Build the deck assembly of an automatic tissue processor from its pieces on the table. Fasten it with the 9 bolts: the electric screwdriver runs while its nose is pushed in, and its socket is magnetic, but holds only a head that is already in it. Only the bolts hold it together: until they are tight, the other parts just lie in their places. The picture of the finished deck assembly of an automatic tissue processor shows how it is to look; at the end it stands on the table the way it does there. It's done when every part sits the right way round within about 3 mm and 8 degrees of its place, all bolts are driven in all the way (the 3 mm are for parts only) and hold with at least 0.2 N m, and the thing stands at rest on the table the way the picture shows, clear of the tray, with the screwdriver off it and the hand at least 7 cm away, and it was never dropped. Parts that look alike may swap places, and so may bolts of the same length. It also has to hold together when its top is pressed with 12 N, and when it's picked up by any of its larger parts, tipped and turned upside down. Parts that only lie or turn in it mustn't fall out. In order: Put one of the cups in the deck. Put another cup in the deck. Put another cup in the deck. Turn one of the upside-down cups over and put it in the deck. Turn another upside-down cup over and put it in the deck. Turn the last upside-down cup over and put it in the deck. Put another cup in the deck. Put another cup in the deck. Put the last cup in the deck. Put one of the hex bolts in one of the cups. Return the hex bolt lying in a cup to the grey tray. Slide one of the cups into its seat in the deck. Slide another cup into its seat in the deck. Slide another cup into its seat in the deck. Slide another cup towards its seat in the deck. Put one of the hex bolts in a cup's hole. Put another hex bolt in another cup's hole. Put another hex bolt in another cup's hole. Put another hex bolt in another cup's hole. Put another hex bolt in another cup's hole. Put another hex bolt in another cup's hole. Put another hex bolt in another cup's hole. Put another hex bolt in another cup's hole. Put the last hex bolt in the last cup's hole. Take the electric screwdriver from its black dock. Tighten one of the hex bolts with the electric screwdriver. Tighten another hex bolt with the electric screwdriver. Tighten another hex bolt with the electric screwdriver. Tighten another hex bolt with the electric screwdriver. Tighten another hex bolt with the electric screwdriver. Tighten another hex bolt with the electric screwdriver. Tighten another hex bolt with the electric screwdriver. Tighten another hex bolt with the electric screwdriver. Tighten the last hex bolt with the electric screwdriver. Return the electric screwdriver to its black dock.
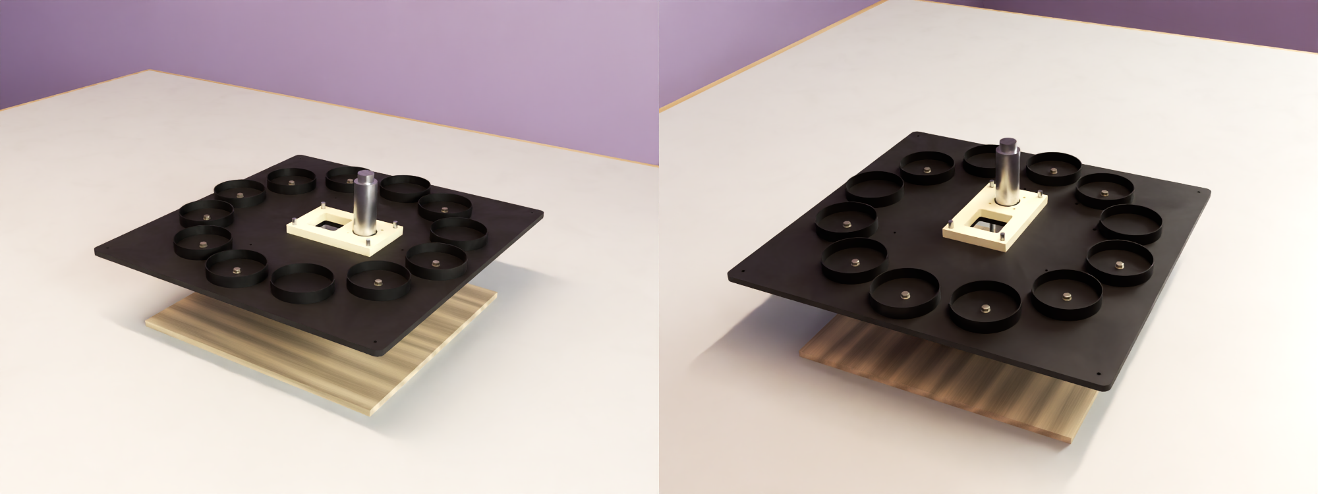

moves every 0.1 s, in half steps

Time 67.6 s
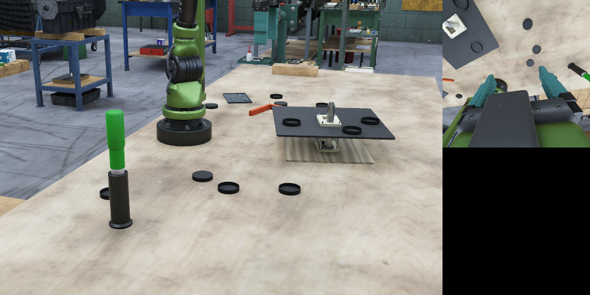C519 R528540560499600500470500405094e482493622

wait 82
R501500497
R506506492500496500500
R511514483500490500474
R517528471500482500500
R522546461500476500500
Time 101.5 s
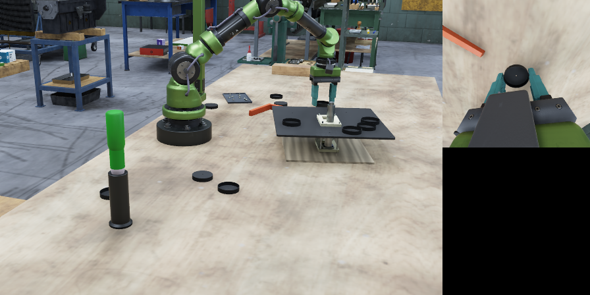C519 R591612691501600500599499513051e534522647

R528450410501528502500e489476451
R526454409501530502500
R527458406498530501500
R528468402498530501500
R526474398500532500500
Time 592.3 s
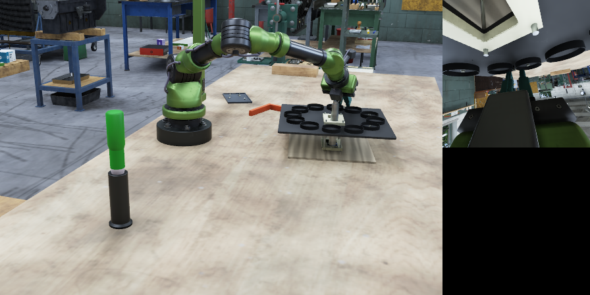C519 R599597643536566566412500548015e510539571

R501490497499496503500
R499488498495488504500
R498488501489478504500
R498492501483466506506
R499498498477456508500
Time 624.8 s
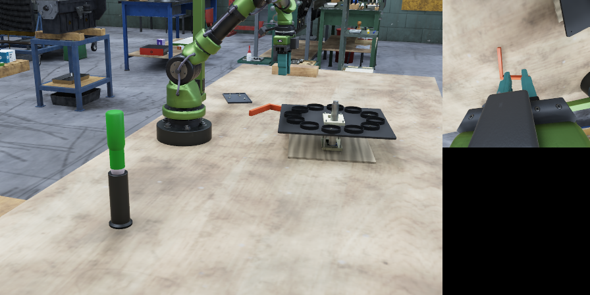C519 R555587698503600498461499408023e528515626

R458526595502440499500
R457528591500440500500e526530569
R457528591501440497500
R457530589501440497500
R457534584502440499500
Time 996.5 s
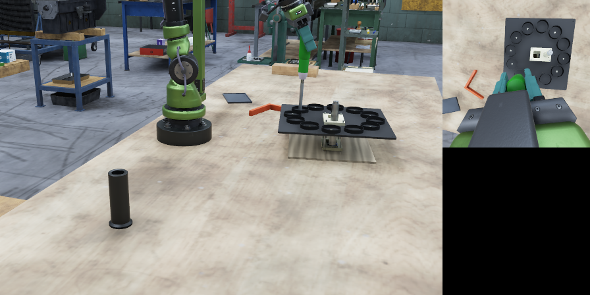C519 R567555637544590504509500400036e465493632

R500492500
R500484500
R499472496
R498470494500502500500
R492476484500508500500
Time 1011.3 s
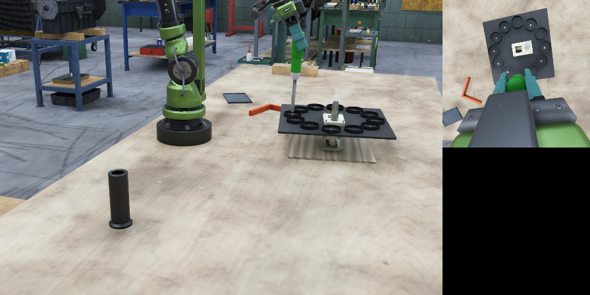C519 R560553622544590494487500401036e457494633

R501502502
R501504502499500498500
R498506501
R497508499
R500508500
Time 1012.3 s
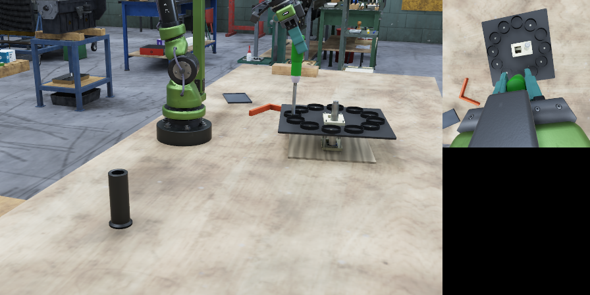C519 R560555622545589493487499401036e457494633

R499512503
hold
hold
R498512501
hold
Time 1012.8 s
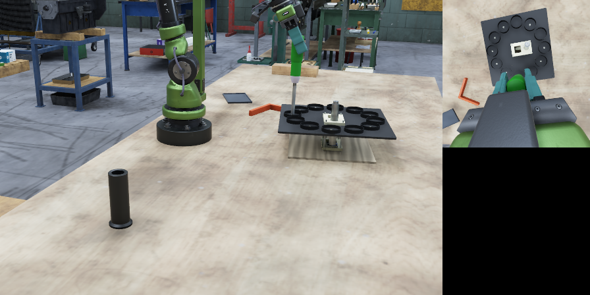C519 R560555622545589493487498401036e457494633

hold
R500514500
hold
hold
hold
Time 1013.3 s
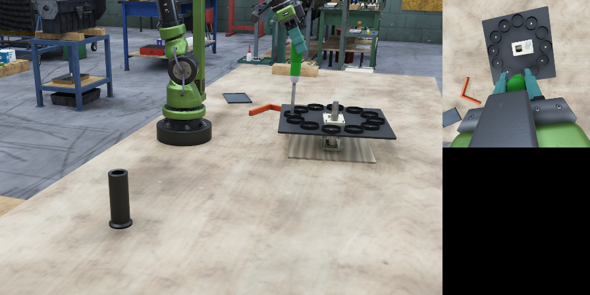C519 R560555623545589494487500401036e457494633

hold
hold
hold
hold
R502516499
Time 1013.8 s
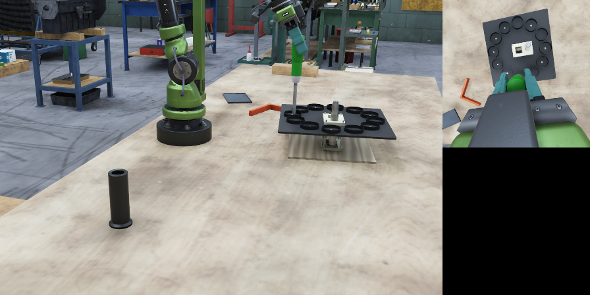C519 R560555622546589493487499401036e457494633

hold
R499518504
hold
hold
hold
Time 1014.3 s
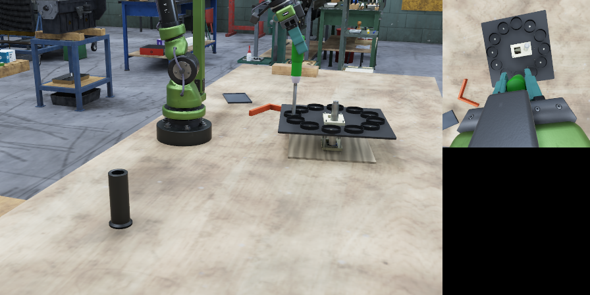C519 R560555622545589492487498401036e456494633

R498518505
hold
hold
hold
hold
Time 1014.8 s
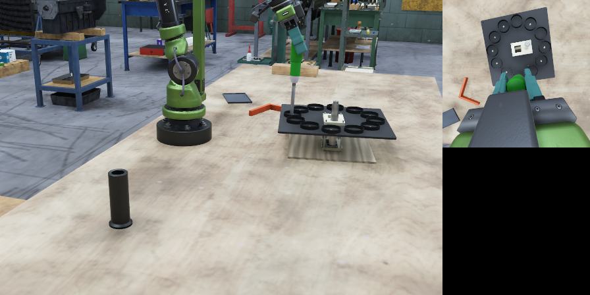C519 R559555622544589493487498401036e457494633

hold
hold
hold
hold
hold
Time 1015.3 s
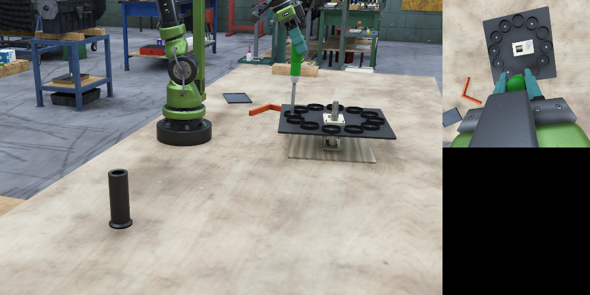C519 R560555623545589495487501401036e457494633

hold
hold
hold
hold
hold
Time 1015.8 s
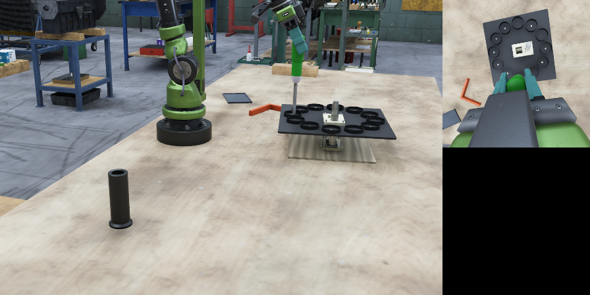C519 R560555622546588493487499401036e457494633

hold
hold
hold
hold
hold
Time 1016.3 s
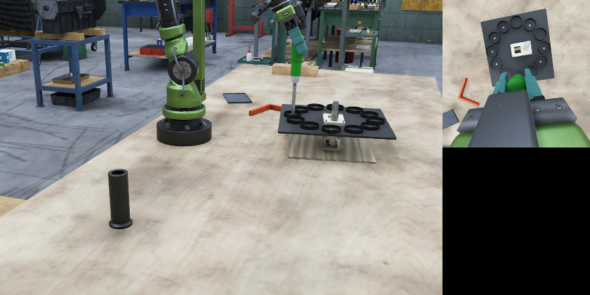C519 R559555622544589493487498401036e457494633

hold
hold
hold
hold
hold
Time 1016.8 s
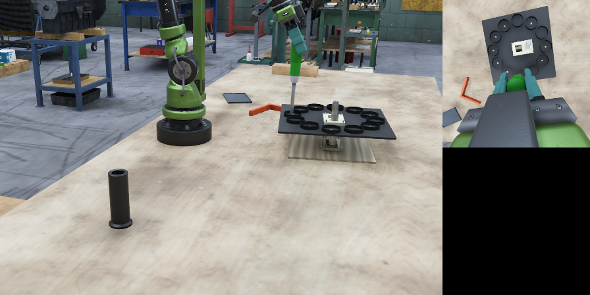C519 R560555623545589495487501401036e457494633

hold
hold
hold
hold
hold
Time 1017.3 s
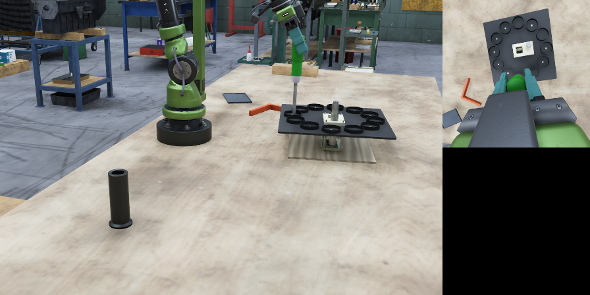C519 R560555622547588494487500401036e457494633

hold
R497516503
R501512504
R502506499
R497502499
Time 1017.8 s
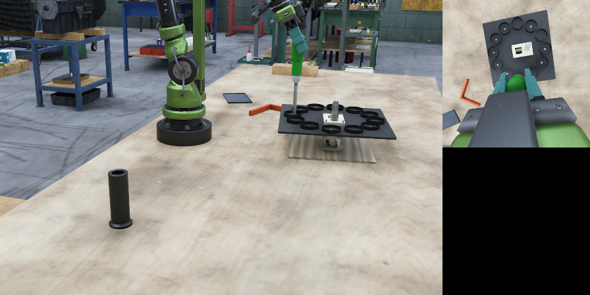C519 R560555622546588493487499401036e456494633

R496496501
R500490500
R502484499
R500478500
R500482500
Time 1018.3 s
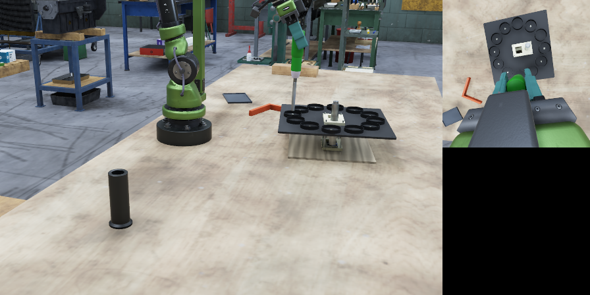C519 R560551622545589494487500401036e457494633

R500488500
hold
hold
hold
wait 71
R500500500
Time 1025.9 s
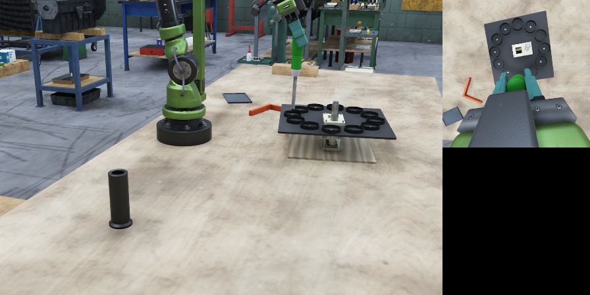C519 R560550622545589494487500401036e457494633

R500504500
R500508500
R500508500
R498508501
R498506501
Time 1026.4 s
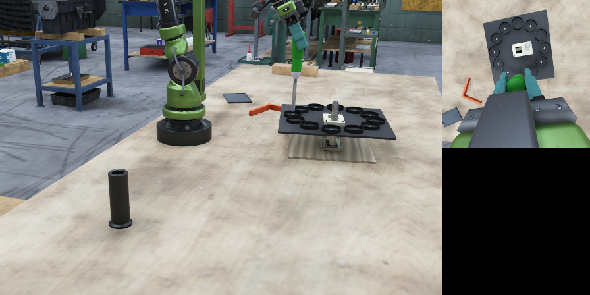C519 R560552622545589494487500401036e457494633

R500504500
R500502500
R498502501
hold
hold
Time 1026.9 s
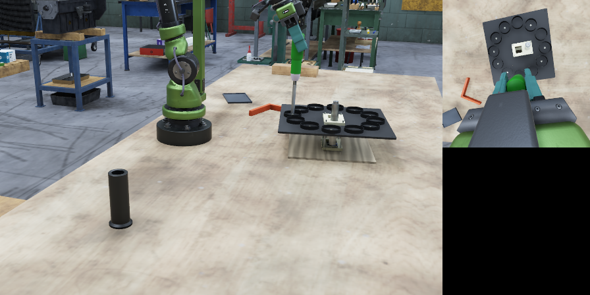C519 R560553622545589494487500401036e457494633

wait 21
R499500498
hold
R501500497
R502500499
hold
hold
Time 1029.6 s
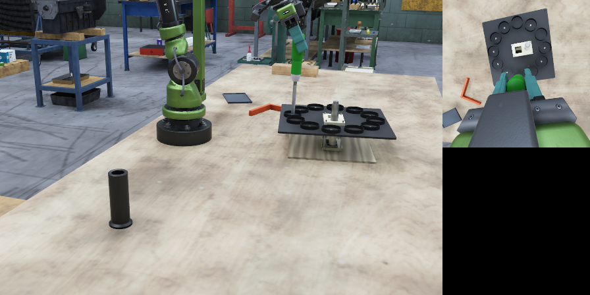C519 R560554622545589494487500401036e457494633

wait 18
R498500501
hold
R500500500
R500502500
hold
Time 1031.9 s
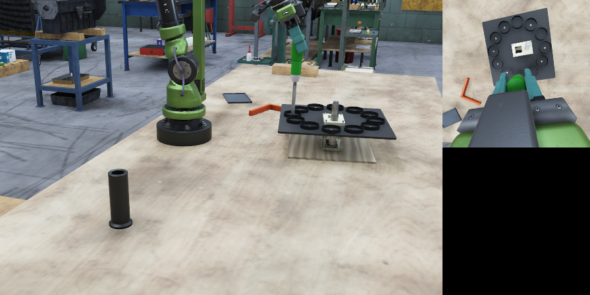C519 R560554622545589494487500401036e457494633

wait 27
R500502500
R500504500
R500506500
R500506500
R500506500
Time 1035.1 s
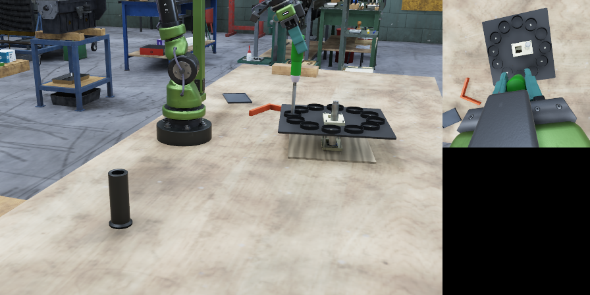C519 R560554622545589494487500401036e457494633

R500508500
hold
R500506500
R500506500
R500508500
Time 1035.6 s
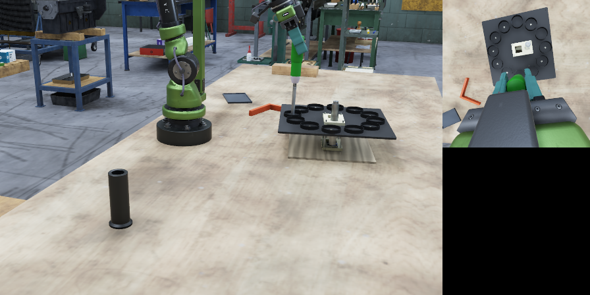C519 R560555622545589494487500401036e457494633

hold
hold
R500508500
hold
hold
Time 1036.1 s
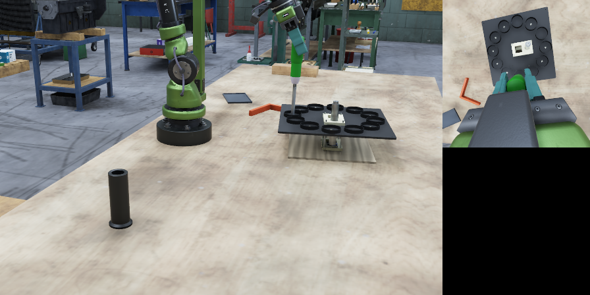C519 R560556622545589494487500401036e457494633

hold
hold
hold
hold
hold
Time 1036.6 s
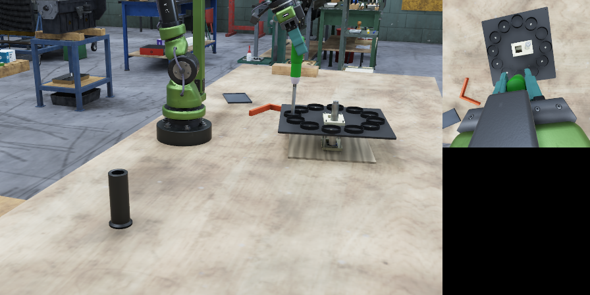C519 R560556622545589494487500401036e457494633

hold
hold
R499508498
hold
hold
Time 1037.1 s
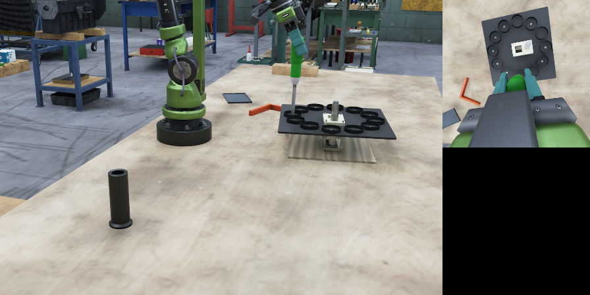C519 R560556622545589494487500401036e457494633

hold
R500508500
hold
hold
hold
hold
hold
hold
hold
hold
hold
R500508500
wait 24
R502506499
R501504497
R500500500500496500500
R501498502497490499500
R500496500
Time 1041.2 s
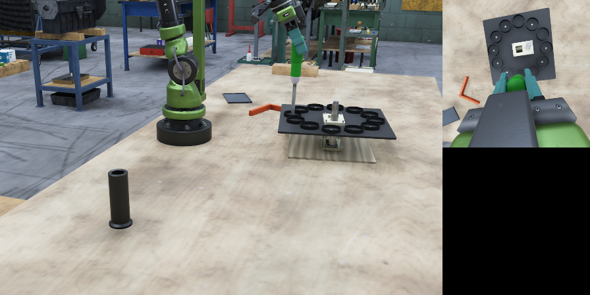C519 R560555622545589495491500400036e457494633

R499494498500496500500
R499488498
R500478500
R498468494498502501500
R494470487500506500500
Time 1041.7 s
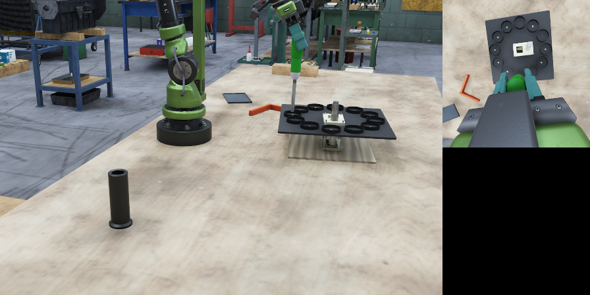C519 R559551622545589496492499400036e456494633

R486472471500510500500
R479478450500516500500
R472486429499522498500
R463492416500528500500
R458494409500530500500
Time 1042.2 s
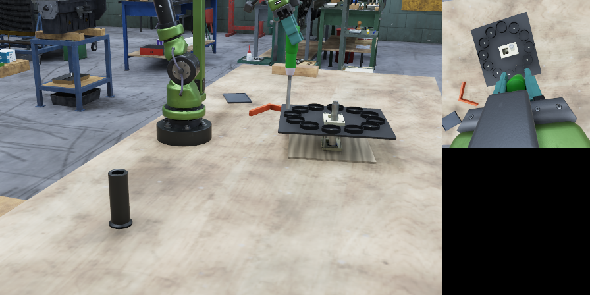C519 R553547607544589488474500403036e452495634

R457492405500530500500
R453494406500530500500
R451494407498530501500
R451494407498528501500
R451494407500528500500
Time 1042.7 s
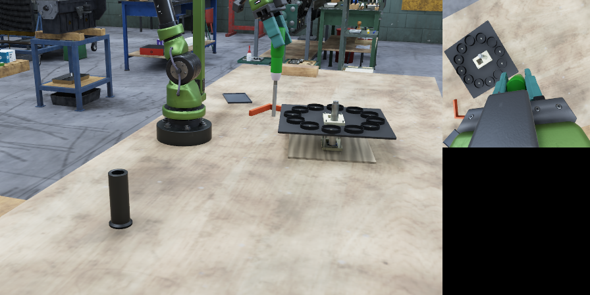C519 R540545581539589476449499414036e452496637

R448494410500528500500
R445496415500528500500
R442494418500528500500
R442494416498528501500
R442496416498526501500
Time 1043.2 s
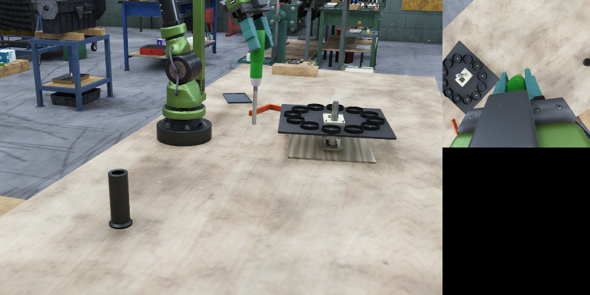C519 R524544557531589467428500431036e457494636

R442498416500526500500
R440496419500526500500
R437494422500528500500
R434494423498526501500
R432494424498526501500
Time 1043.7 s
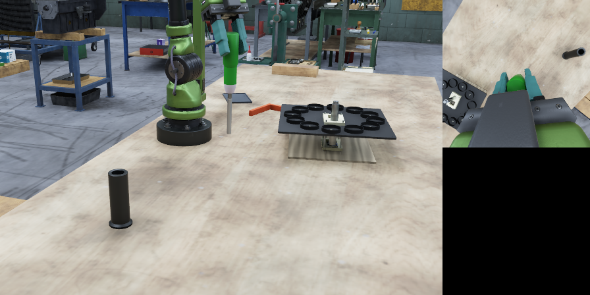C519 R507544534522589460413500451036e468492630

R428494425500526500500
R426494426500526500500
R424496427498526501500
R424498427498526501500
R423498429500526500500
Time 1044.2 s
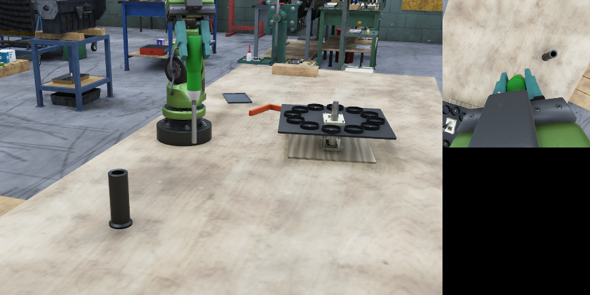C519 R489543516513589456404500472036e484495616

R424500433500526500500
R423500436499526503500
R419500437499526503500e513536420
R417500437500526500500
R418500439500524500500
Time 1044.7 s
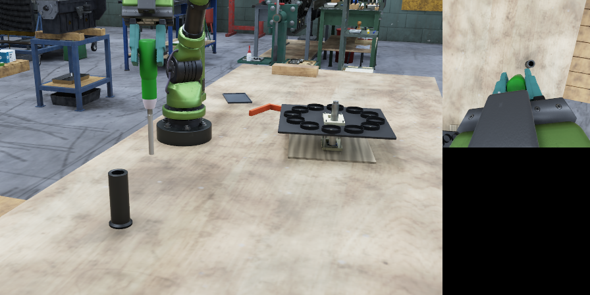C519 R464543496500589455400500499036e489504594

R427502449498522501500
R444506460498518501500
R464508474498512501500
R481506488
R492502496500502500500
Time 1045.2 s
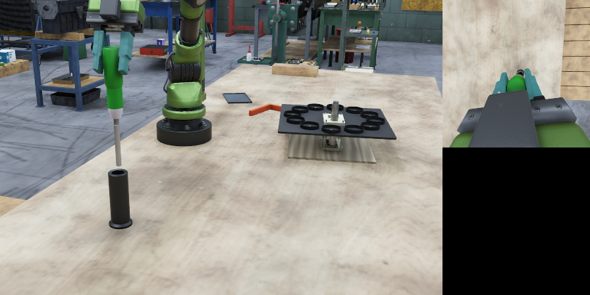C519 R451545486494589455401499513036e483512582

hold
hold
hold
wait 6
R500502500
R501510502
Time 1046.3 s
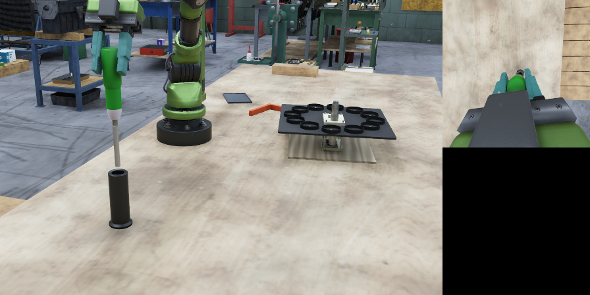C519 R451545486493589455401499513036e483512582

R503520501
R503532501
R499544503
R499552503
R501554502
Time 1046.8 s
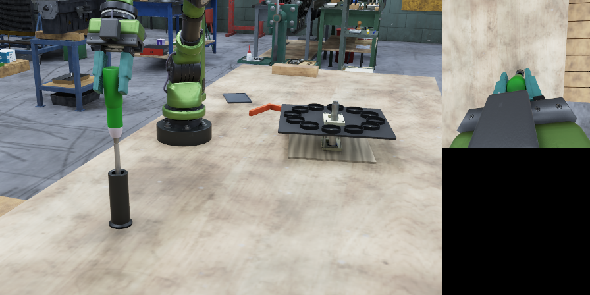C519 R451554487493589455401499513036e486511583

R499554503500500500500
R498548501
R500540500
R500532500
R503524501
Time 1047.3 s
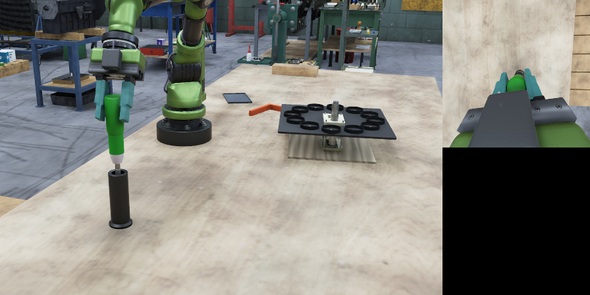C519 R451569487494589455401499513036e487512582

R501516502e509504497
R500508500
R500504500
hold
R500500500
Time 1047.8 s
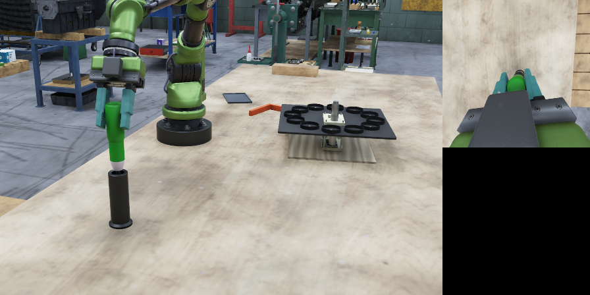C519 R451572487494589455401499513036e489513582

hold
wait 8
R500500500
R501504502498500501500
R501506502
R500504500
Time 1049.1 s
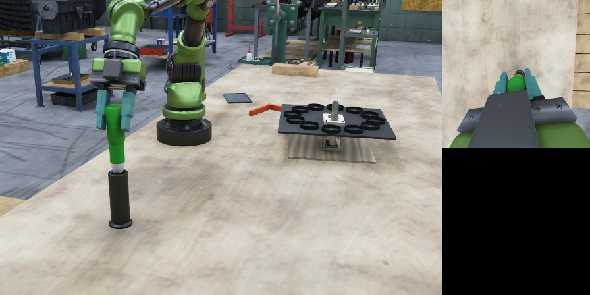C519 R451573487493589454401499513036e489513582

R500504500
R500506500
R501506502
R501506502
R500504500
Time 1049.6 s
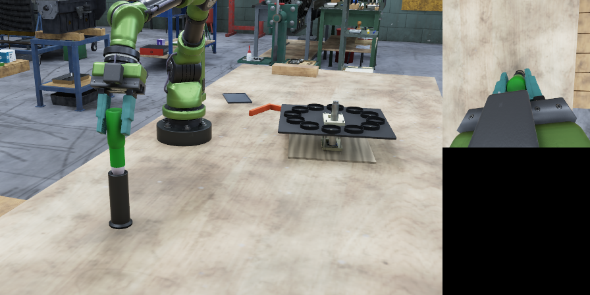C519 R451574487493589454401499513036e489513582

R500504500
R500504500
hold
R500502500
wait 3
R501500502500500500526
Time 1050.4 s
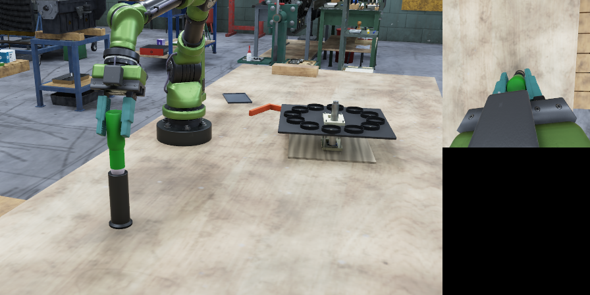C519 R451575487493589454401499513036e489513581

R500502500
hold
hold
hold
hold
